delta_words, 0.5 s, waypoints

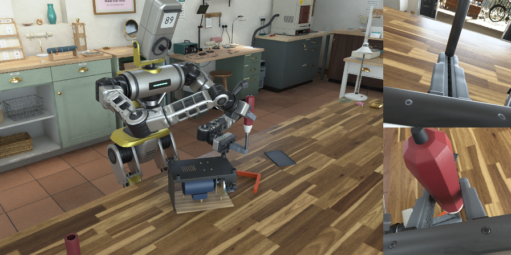R 224 456 1237, 63 57 54, 65 1 -76, 34. L 217 610 1243, 77 9 -63, -63 -1 -77, 2. Base. Camera 1531, 0 38 93, 100 0 0

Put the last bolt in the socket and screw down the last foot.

R left 1 tipaway 0 close 10 L up 1 away 1 tipaway 0 open 15 B500500500
